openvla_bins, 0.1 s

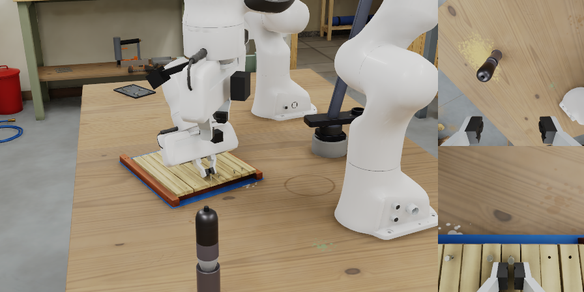R -27 61 1306, 32 94 -10, -84 23 -50, 6. L -6 -36 825, 2 92 40, 31 -38 87, 60. Camera 625, -2 -92 -40

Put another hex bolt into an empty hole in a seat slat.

128 128 128 128 128 128 0 128 128 128 128 128 128 190
